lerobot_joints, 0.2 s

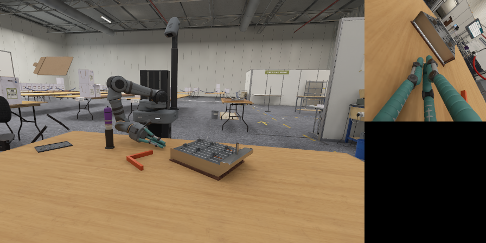R joints -47 86 67 127 48 82 -128, 443 232 784, 26 93 -27, 7 26 96, 10. Torso joints 639. Base. Camera 1298 496 1086, -96 -18 -19, -19 98 2
{"j1.pos": -47.3, "j2.pos": 85.6, "j3.pos": 67.0, "j4.pos": 127.3, "j5.pos": 47.8, "j6.pos": 82.3, "j7.pos": -127.5, "grip.pos": 8, "t1.pos": 639.5, "forward.pos": 0.0, "left.pos": 0.0, "turn_left.pos": 0.0}

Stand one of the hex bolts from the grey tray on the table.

{"j1.pos": -47.2, "j2.pos": 85.5, "j3.pos": 67.3, "j4.pos": 127.0, "j5.pos": 47.7, "j6.pos": 82.4, "j7.pos": -127.6, "grip.pos": 7, "t1.pos": 639.5, "forward.pos": 0.0, "left.pos": -0.1, "turn_left.pos": 0.0}
